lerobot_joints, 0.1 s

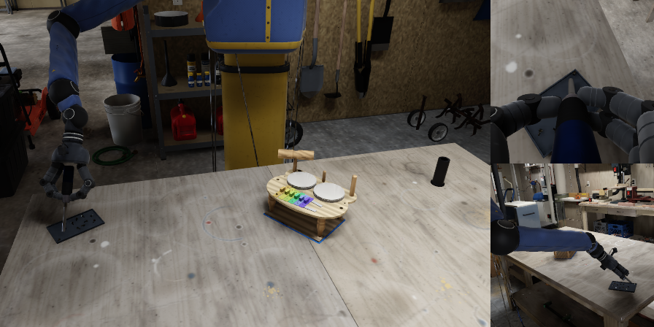R joints 14 67 -37 100 -26 -31 173, 769 -566 91, 65 -1 -76, 1 -100 2, 14, tips 0 -21 158, 15 15 159, -15 15 159. Torso joints 871. Base. Camera 1749 16 793, -87 -3 -50, -4 100 0
{"j1.pos": 14.0, "j2.pos": 67.0, "j3.pos": -37.4, "j4.pos": 100.4, "j5.pos": -26.4, "j6.pos": -30.6, "j7.pos": 172.8, "grip.pos": 9, "thumb_x.pos": 0.0, "thumb_y.pos": -21.0, "thumb_z.pos": 158.1, "index_x.pos": 15.2, "index_y.pos": 14.8, "index_z.pos": 159.0, "middle_x.pos": -15.2, "middle_y.pos": 15.2, "middle_z.pos": 159.2, "t1.pos": 871.4, "forward.pos": 0.0, "left.pos": 0.0, "turn_left.pos": 0.0}

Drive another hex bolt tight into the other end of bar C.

{"j1.pos": 7.3, "j2.pos": 65.5, "j3.pos": -37.5, "j4.pos": 103.4, "j5.pos": -8.5, "j6.pos": -37.0, "j7.pos": 168.4, "grip.pos": 0, "thumb_x.pos": 0.0, "thumb_y.pos": -4.3, "thumb_z.pos": 148.2, "index_x.pos": 15.2, "index_y.pos": 0.8, "index_z.pos": 150.4, "middle_x.pos": -15.2, "middle_y.pos": 2.3, "middle_z.pos": 152.2, "t1.pos": 871.7, "forward.pos": 0.0, "left.pos": 0.0, "turn_left.pos": 0.0}
